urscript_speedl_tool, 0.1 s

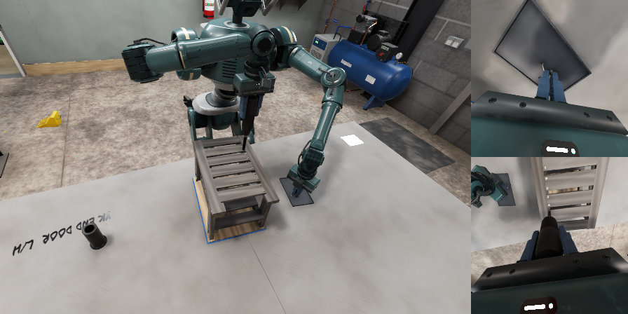R 82 377 602, 0 100 -1, -91 0 -42, 37. L 326 720 566, 1 100 0, 72 0 -70, 5. Base. Camera 735, 7 69 72, 99 -10 0

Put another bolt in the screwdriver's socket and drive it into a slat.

speedl(in_tool([0.000, 0.000, 0.000, 0.00, 0.00, 0.00]), a=5) # right
rq_move(254) # right
speedl(in_tool([0.005, -0.004, 0.007, 0.00, 0.00, 0.00]), a=5) # left
rq_move(238) # left
set_base([0.000, 0.000, 0.00])
